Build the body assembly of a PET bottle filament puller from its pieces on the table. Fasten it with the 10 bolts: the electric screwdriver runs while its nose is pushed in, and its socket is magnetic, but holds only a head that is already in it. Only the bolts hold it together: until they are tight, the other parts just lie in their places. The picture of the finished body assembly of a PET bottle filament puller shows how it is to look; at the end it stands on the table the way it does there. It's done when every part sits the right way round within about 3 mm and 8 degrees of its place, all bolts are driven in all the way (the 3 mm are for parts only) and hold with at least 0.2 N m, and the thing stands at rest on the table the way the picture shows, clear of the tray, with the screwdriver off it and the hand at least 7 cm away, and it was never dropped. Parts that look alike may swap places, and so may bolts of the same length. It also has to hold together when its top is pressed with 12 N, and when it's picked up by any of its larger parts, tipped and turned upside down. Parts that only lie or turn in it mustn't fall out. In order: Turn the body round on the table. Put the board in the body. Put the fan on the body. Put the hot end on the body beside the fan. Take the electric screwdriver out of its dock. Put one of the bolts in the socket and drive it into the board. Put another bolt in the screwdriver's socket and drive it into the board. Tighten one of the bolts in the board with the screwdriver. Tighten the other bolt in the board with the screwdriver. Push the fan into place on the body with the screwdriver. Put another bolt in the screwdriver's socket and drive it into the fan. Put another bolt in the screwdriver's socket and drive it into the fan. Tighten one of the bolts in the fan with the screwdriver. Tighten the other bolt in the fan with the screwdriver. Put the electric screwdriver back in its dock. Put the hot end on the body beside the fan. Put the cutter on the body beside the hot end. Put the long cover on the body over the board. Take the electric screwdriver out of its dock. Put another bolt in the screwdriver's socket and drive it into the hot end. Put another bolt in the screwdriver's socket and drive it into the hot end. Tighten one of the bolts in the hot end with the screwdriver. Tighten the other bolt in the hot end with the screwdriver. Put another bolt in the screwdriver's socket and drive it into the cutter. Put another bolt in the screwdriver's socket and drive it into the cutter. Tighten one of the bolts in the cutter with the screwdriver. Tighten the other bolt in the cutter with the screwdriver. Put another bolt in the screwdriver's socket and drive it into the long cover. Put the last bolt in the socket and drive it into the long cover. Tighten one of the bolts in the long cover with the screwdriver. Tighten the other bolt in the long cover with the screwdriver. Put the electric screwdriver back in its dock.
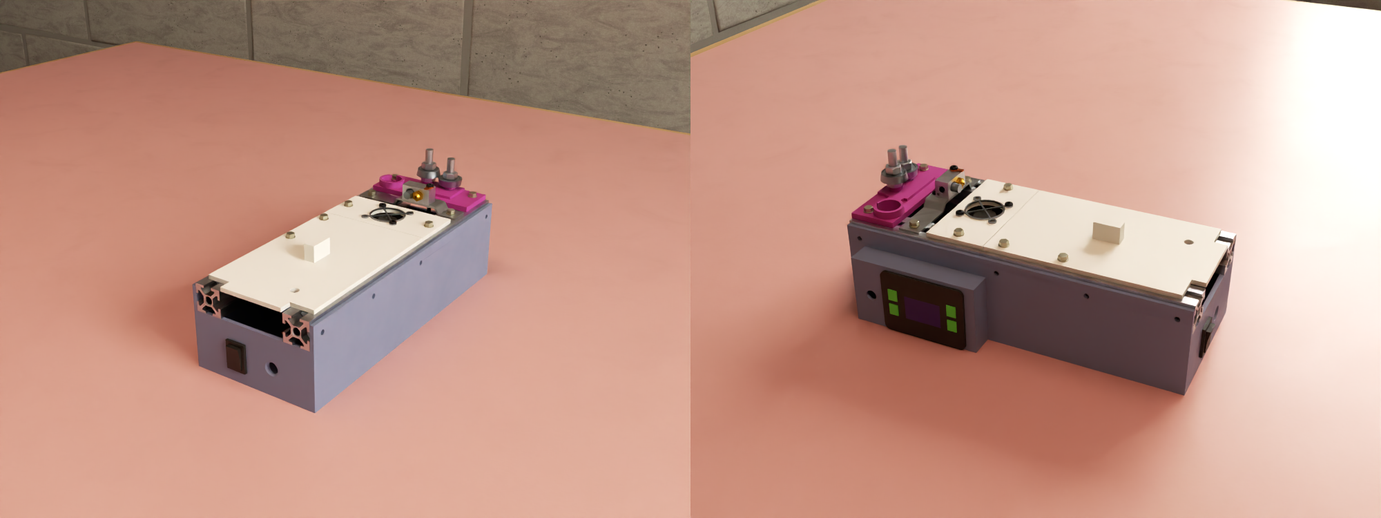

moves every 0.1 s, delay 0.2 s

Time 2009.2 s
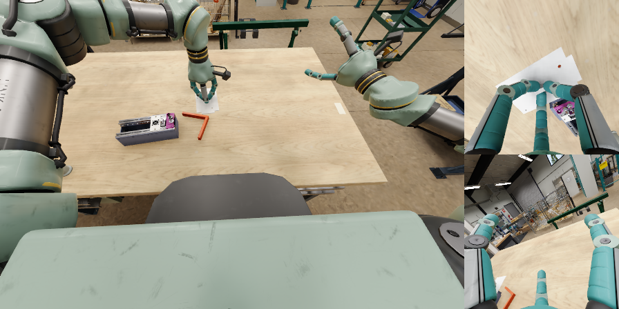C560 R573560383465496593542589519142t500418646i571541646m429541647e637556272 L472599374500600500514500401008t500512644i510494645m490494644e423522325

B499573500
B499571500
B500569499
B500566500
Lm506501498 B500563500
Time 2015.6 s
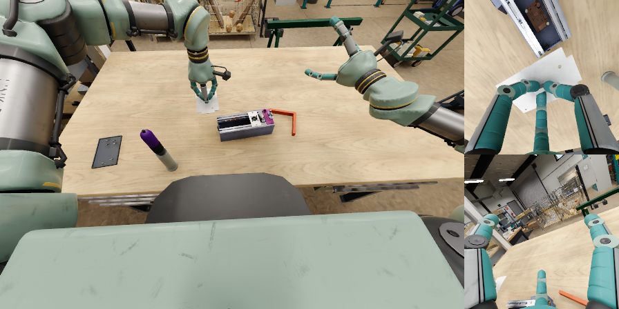C561 R578570380465496593542589519142t500418646i571541646m429541647e641566268 L477609369500600500514500401008t500512644i510494645m490494644e427532321

L502498498500486500500
L503498497500482500500
L503498497500479500500m506502496
L503499497501478500500
L503499497501478500500
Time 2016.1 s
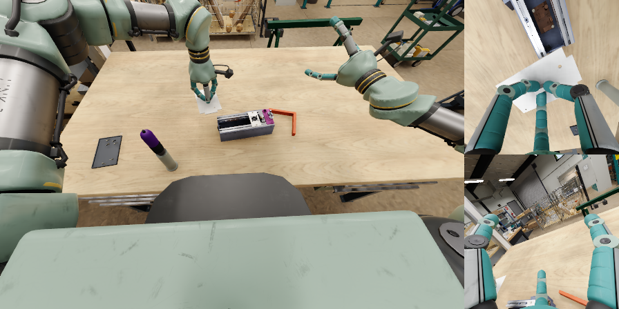C561 R578570380465496593542589519142t500418646i571541646m429541647e641566268 L478609369500600500530500405008t500512644i510494645m490494644e428532321

L504499497500478500500m506502497
L504499497500478500500
L504499498500477500500
L504499498500477500500
L504499497500477499500
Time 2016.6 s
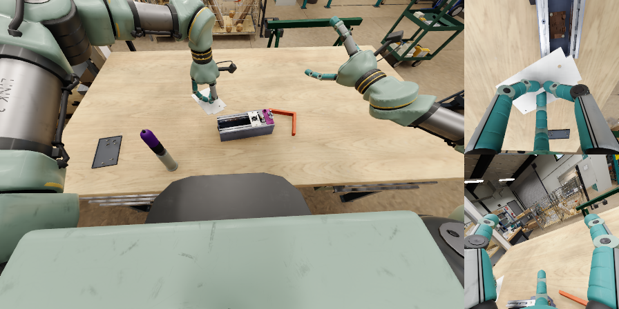C561 R578570380465496593542589519142t500418646i571541646m429541647e641566268 L479609368499600500561501421007t500512644i510494644m490494644e429532321

L503499497500478499500
L503499497501478500500
L503500497500478500500
L503500497500478500500
L503500497500477500500
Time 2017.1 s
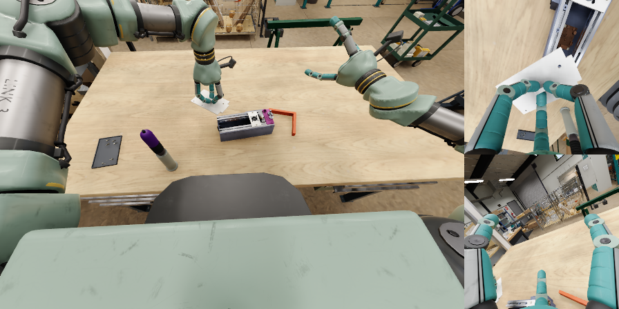C561 R578570380465496593542589519142t500418646i571541646m429541647e641566268 L481609368500600500585500448007t500512644i510494644m490494644e430533322

L503500497501477500500
L503500497500478500500
L503500497500478500500
L504500497500478500500
L504500497500477500500
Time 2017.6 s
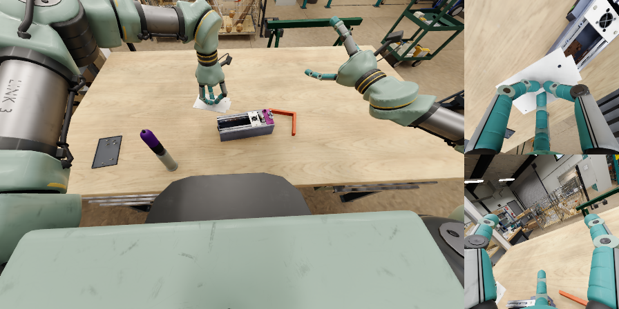C561 R578570380465496593542589519142t500418646i571541646m429541647e641566268 L483610367499600501598501481007t500512644i510494644m490494644e431534322

L504500497500477500500
L504500497500478500500
L504500497501478500500
L503500497501478500500
L503500497500477500500
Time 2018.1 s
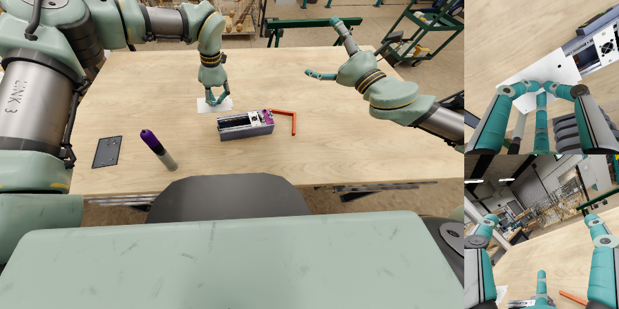C561 R578570380465496593542589519142t500418646i571541646m429541647e641566268 L485610366499600500599501517007t500512644i510494644m490494644e433534322

L503500497500477500500
L503500497500478500500
L503500497500478500500m506501498
L503500497500478500500
L503501498500477500500
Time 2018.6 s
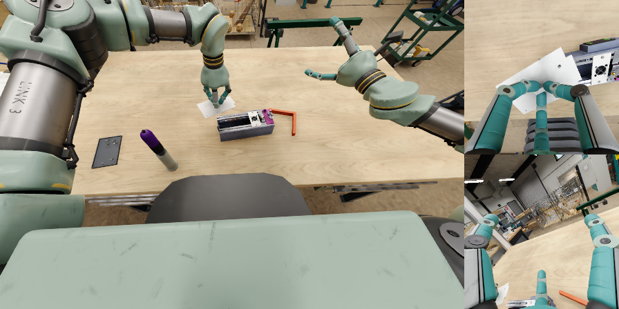C561 R578570380465496593542589519142t500418646i571541646m429541647e641566268 L487611366499600500586501550007t500512644i510494644m490494644e434535323

L504501498501477500500
L504501498500478500500m506502497
L504500497500478500500
L503500497500478500500
L503500497501477500500
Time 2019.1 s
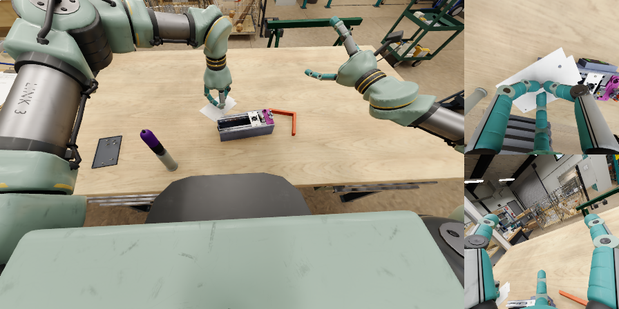C561 R578570380465496593542589519142t500418646i571541646m429541647e641566268 L489612365499600500563501577007t500512644i510494644m490494644e435536323

L503501497501477500500
L504501498500478500500
L504501498500478499500
L504501498500478499500
L503501497500477500500
